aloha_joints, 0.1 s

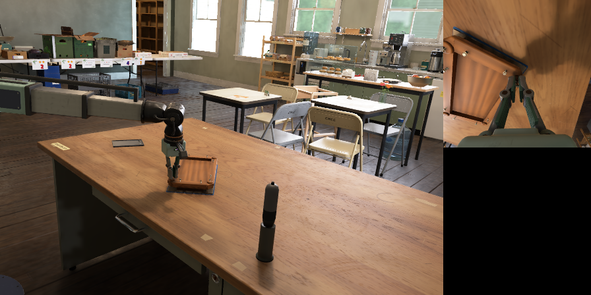R joints 44 86 157 157 7 -88 -120, 619 -514 66, 7 10 -99, -96 26 -4, 6. Torso joints 610. Base. Camera -148 -1502 578, 68 66 -31, 71 -70 6
[0.770, 1.509, 0.157, 0.157, 0.122, -1.533, -2.086, 0.06, 0.610, 0.000, 0.000, 0.000]

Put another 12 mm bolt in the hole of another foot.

[0.770, 1.509, 0.157, 0.157, 0.122, -1.533, -2.086, 0.00, 0.610, 0.000, 0.000, 0.000]
